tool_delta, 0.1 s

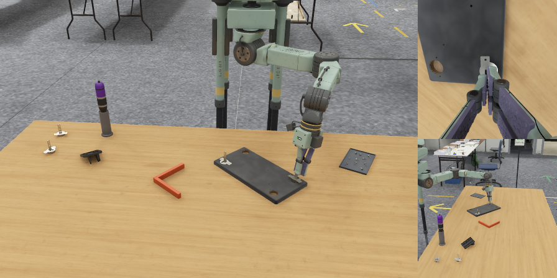R 293 730 1066, -14 98 -11, 78 18 61, 0. Base. Camera 788, 0 50 87, 100 1 0

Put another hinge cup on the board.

R500498501492500500500 B500500500
